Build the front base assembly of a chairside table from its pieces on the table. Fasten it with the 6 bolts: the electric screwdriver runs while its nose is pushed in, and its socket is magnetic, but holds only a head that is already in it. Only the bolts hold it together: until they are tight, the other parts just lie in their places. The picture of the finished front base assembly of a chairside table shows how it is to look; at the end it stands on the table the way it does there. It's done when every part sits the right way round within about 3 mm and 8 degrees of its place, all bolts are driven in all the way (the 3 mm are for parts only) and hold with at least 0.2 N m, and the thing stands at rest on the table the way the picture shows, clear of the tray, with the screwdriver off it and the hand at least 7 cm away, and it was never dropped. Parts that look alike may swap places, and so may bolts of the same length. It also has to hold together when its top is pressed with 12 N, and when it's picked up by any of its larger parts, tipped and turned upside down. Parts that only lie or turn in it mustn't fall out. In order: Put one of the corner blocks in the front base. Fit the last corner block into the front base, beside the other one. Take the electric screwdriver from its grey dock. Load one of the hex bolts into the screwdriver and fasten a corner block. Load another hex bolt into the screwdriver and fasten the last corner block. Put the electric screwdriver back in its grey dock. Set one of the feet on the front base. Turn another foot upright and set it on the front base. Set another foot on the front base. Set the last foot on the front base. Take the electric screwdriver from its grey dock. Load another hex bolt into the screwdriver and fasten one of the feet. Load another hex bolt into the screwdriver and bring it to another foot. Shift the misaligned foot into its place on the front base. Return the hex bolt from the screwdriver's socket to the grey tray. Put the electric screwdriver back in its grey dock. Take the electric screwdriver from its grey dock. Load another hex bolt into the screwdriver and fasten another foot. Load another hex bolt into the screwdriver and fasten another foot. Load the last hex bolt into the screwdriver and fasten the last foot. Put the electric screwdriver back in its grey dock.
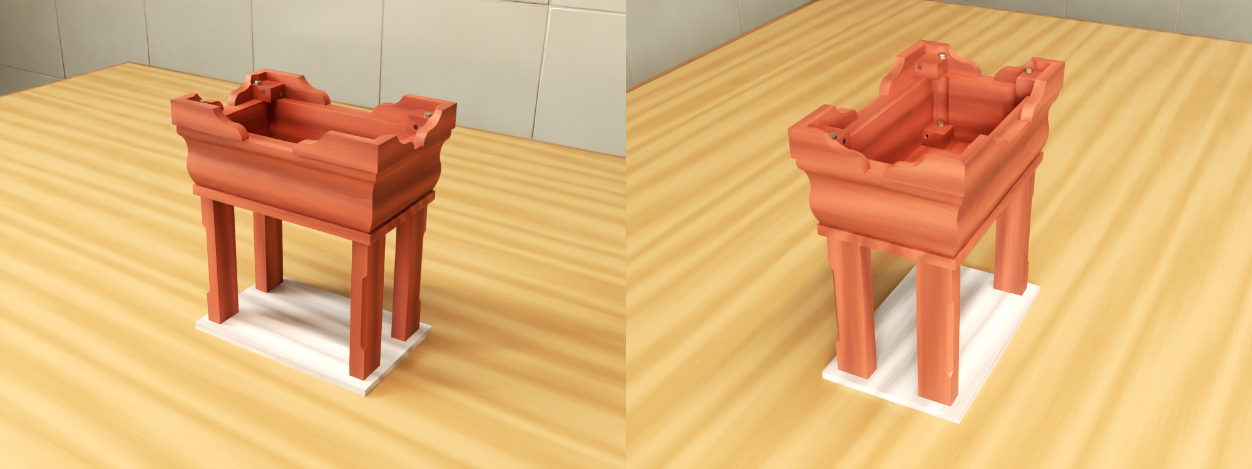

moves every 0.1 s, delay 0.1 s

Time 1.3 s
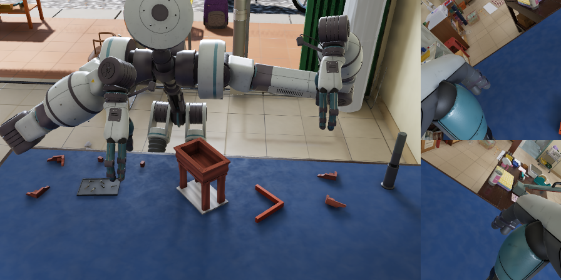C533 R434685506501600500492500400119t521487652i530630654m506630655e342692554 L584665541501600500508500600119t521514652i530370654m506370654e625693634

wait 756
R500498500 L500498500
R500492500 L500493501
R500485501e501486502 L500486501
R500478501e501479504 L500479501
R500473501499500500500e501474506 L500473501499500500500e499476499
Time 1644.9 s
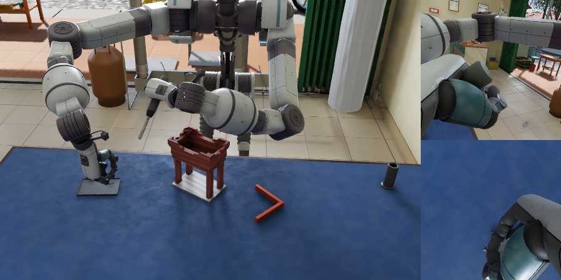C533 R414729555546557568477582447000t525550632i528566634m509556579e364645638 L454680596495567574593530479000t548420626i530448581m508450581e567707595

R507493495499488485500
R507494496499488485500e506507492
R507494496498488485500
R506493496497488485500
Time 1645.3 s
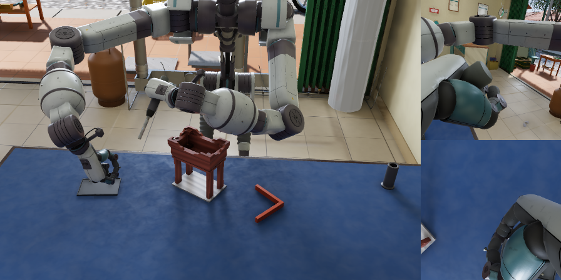C533 R417726553544549575504582443000t525550633i528566635m509556579e366649635 L454680596495567574593530479000t548420626i530448581m508450581e567707595

R507492496497489485500
R507493496496489485500
R507494496496489485500
R507493496495489484500
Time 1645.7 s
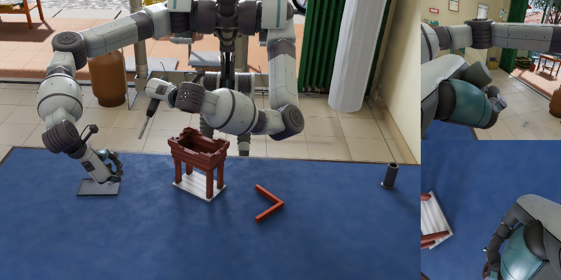C533 R420723551541545579530575441000t525550633i528566634m509556579e368653632 L454680596495567574593530479000t548420626i530448581m508450581e567707595

R508493496495490484500e507508493
R508493496495491485500
R508492496494491485500
R508492496493491484500
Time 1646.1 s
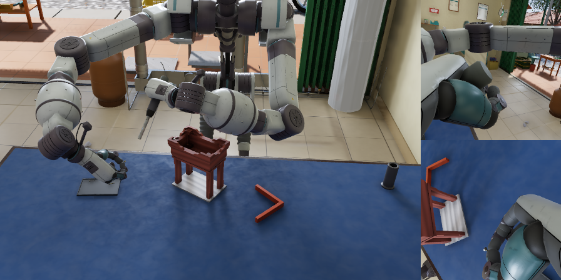C533 R423720550539543581553561441000t525550633i528566634m509556579e371657629 L454680596495567574593530479000t548420626i530448581m508450581e567707595

R508492497493491484500
R507492497493492484500 Li500495488
R508491496493492484500
R508491496492493484500
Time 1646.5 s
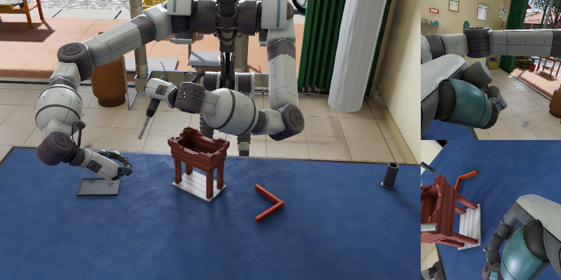C533 R426716548539544581571541443000t525550633i528566634m509556579e374662627 L454680596495567574593530479000t548420626i530448581m508450580e567707595

R509490496492493484500e507508495 Li501495488
R508490496491494485500
R509488495491495485500
R510488495491495484500
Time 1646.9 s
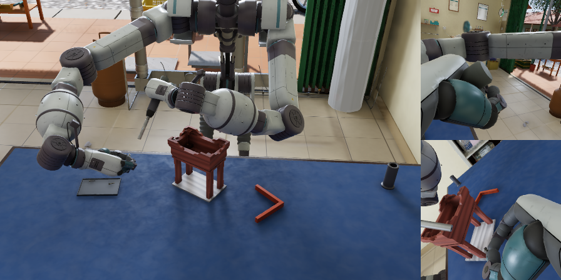C533 R429712546542546578583517446000t525550633i528566634m509556579e376665625 L454680596495567574593530479000t548420626i530448581m508450580e567707595

R511488495491495484500
R511488494491496485500
R509489495493498489500
R505495498496499494500
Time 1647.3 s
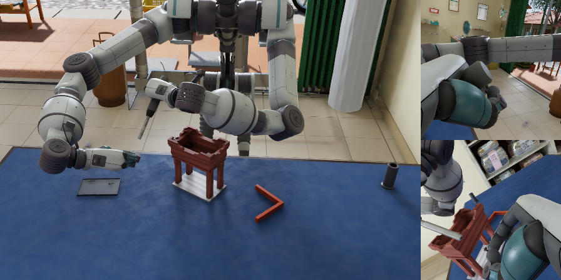C533 R434707544547548575587493450000t525550633i528566634m509556579e379669623 L454680596495567574593530479000t548420626i530448581m508450580e567707595

hold
hold
R500500500501500500500
hold
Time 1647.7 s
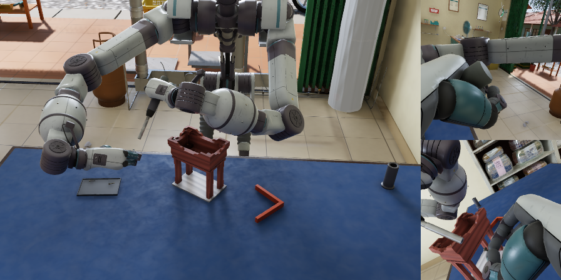C533 R434707544547547574587491451000t525550633i528566634m509556579e380670623 L454680596495567574593530479000t548420626i530448581m508450580e567707595

Lm500495493
hold
hold
hold
hold
hold
Li502495488
hold
hold
Li501495488
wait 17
Li500495488
Lm499494493
hold
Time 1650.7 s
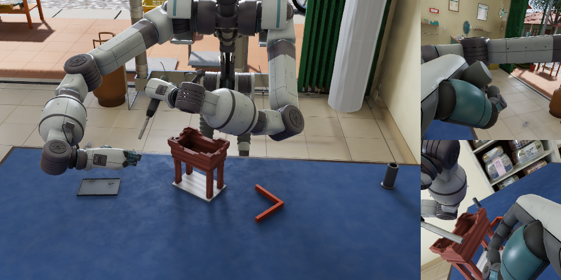C533 R434707543547547575587491451000t525550633i528566634m509556579e380670623 L454680596495567574593530479000t548420626i530448581m508450580e567707595

Li501495488
hold
hold
hold
Lm500494494
hold
hold
Lm500495493
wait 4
Li502495488m501495493
hold
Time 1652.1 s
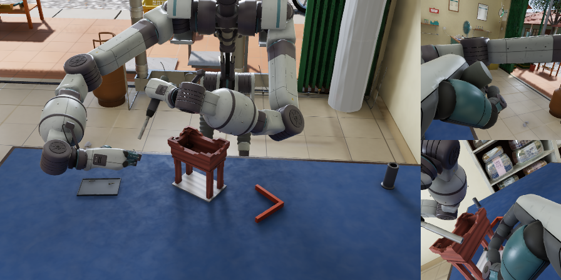C533 R434707543547547575587491451000t525550633i528566634m509556579e380670623 L454680596495567574593530479000t548420626i530448581m508450581e567707595

hold
hold
hold
Lm500495493
Li501495488
Lm499495493
hold
hold
hold
hold
hold
Li501495489
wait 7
Li500495488m500494494
hold
hold
hold
hold
Li501495488
hold
Lm501495493
hold
hold
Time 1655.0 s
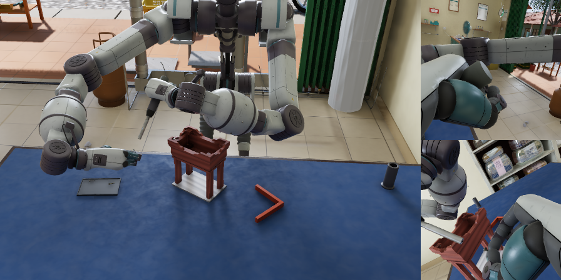C533 R434707543547547575587491451000t525550633i528566634m509556579e380670623 L454680596495567574593530479000t548420626i530448581m508450581e567707595

Lm500495493
hold
hold
Li501495489
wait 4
Lm499495493
hold
hold
Li502495488
Lm500495493
hold
R500500500499499500500 L501500498498501500500
R500499500497496498500e506497494 L503502493498505498500e502482491
R500498499495493496500 L505504486497509496500e502467482
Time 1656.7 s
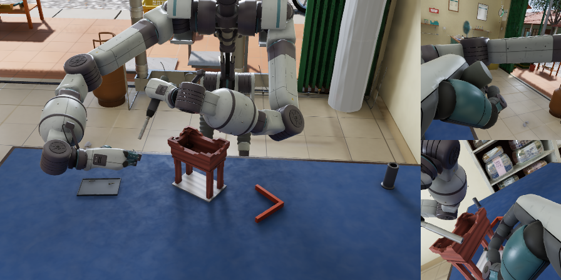C533 R434707544547548575587491452000t525550633i528566634m509556579e381669622 L455680595496568574593530478000t548420626i530448581m507450580e567705594

R501498499496495496500 L507507482496513494500e500454475
L507509481495515492500i501495489e495451475
R499500501500499500500 L506507482495514493500e493453478
R499499501 L505504486496511495500e493462484
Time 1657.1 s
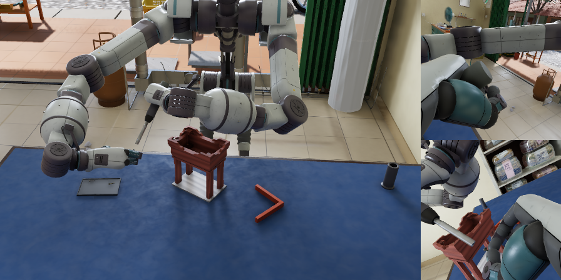C533 R434706543544549575589485457000t525550633i528566634m509556579e383669620 L458683588516570570590520460000t548420626i530448581m507450580e565687584

L504503492497506497500
hold
hold
Lm500495493
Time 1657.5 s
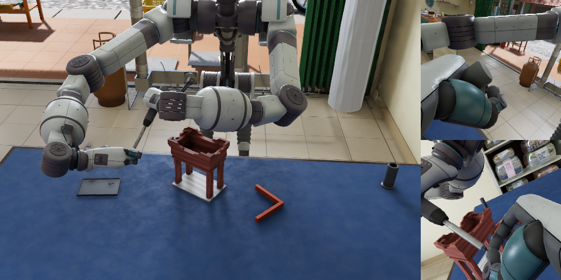C533 R434706543544549575589485458000t525550633i528566634m509556579e383669620 L460685585523570567587516453000t548420626i530448581m507450580e564682582

hold
hold
hold
hold
Li501495488
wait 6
Li500495489
hold
hold
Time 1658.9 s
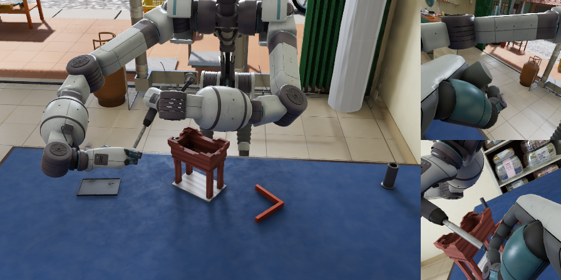C533 R434706543544549575589485458000t525550633i528566634m509556579e383669620 L460685585523571567587516453000t548420625i530448581m508450580e564682582

hold
Lt497490492
Li501495488
hold
hold
Lm501495494
hold
Lt496490493
hold
hold
hold
Lm500495493
Li501495489
hold
Ri502491493
Lm499495493
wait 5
Li502495488
Lm500495494
hold
hold
hold
hold
Li501495489m500495493
hold
hold
hold
hold
Rt499506498
hold
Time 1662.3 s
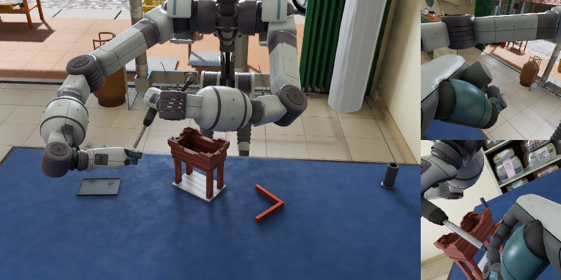C533 R434706543544549575589485458000t525550633i528566634m509556579e383669620 L460685585523571567587516453000t548420626i530448581m508450581e564682582

hold
R500500500t501507496i501495498
Rt500504498i500498500m500500502
Rt500502498i500499500m500499504
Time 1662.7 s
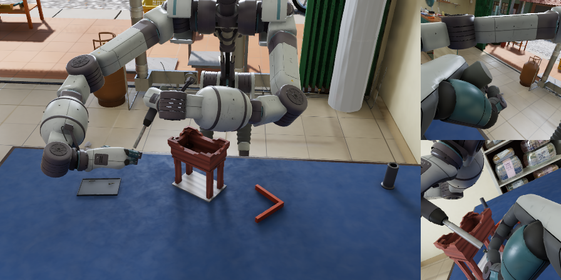C533 R434706543544549575589485458000t525550633i528565634m509556579e383669620 L460685585523571567587516453000t548420626i530448581m508450581e564682582

Rm500499505
Rm500499505
Rt500503499
Rm500500502 Li500495488
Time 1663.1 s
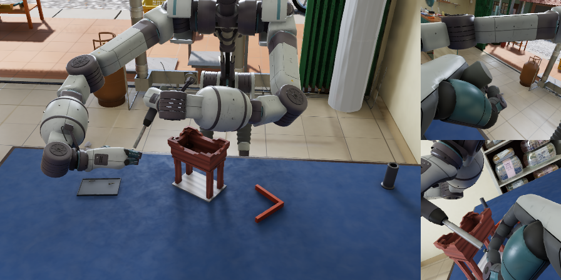C533 R434706543544549575589485458000t524550633i528565634m509554584e383669620 L460685585523571567587516453000t548420626i530448581m508450581e564682582

hold
Rm500500501
hold
hold
Lm501495493
Li501495489
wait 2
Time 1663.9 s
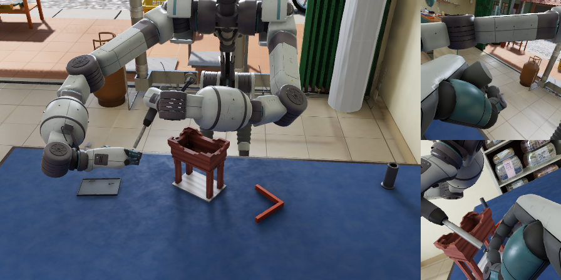C533 R434706543544549575589485458000t524550633i528565634m509554586e383669620 L460685585523571567587516453000t548420626i530448581m508450581e564682582

hold
Lm500495493
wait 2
Li501495488
hold
R500499500499499499500 Lm500495493
R500497500498497497500
R500497500i500498499
Li502495489m499495493
R500499500
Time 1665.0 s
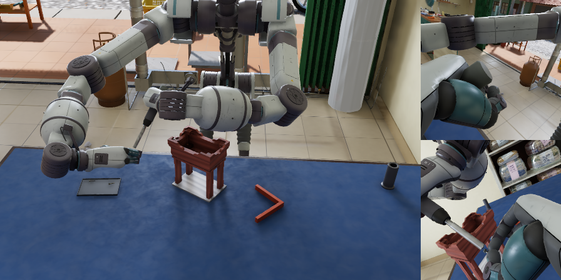C533 R434706543543549576590482460000t524550633i528565634m509554586e384670619 L460685585523571567587516453000t548420626i530448581m508450581e564682582

R501499501
hold
R501499501t501503498
R502499501
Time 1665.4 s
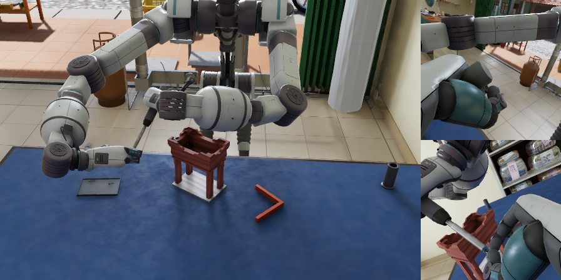C533 R434705544543549576590482460000t524550633i528565634m509554586e384670620 L460685585523571567587516453000t548420626i530448581m507450580e564682582

R502500502 Li501495489
R502501502 Lm500495494
hold
R501499500498501502500
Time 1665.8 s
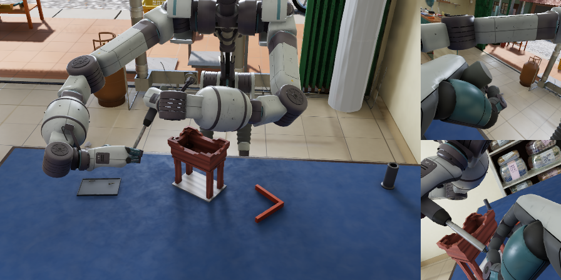C533 R435705544543549576590482460000t524550633i528565634m509554586e383670620 L460685585523571567587516453000t548420626i530448581m507450581e564682582

R500499500495502506500
R499498501493503509500 Lm500495493
R499497502493504510500
R499497501493504510500
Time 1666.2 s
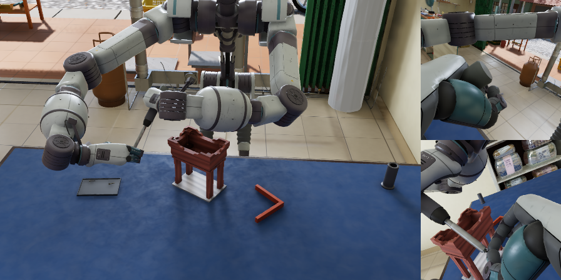C533 R435705544540559570590489458000t525550633i528565634m509554586e378666624 L460685585523570567587516453000t548420626i530448581m508450581e564682582

R499497500493504510500
R499497500493504509500 L500499499
R499497501494504508500e487487511
R498497501495503505500
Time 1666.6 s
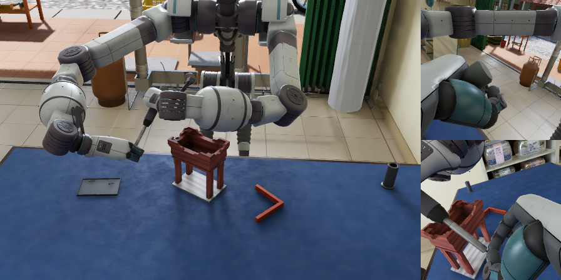C533 R434705544535570562589497454000t525550633i528565634m509554586e373661628 L460685585523570567587516453000t548420626i530448581m508450581e564682582

R498497500497501503500
hold
R500500500500500501500
Li501495488
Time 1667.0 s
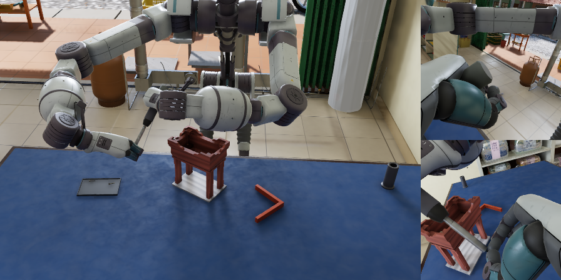C533 R434704544533573560588499453000t525550633i528565634m509554586e372660629 L460685585523571567587516453000t548420626i530448581m508450581e564682582

hold
Rt500503499
hold
hold
hold
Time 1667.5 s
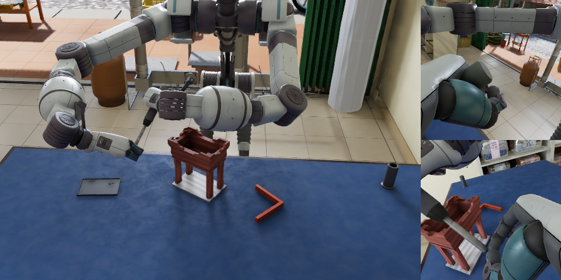C533 R434704544533573560588499453000t525550633i528566634m509554586e372660629 L460685585523571567587516453000t548420626i530448581m508450581e564682582

R500500500
hold
Li500495489
hold
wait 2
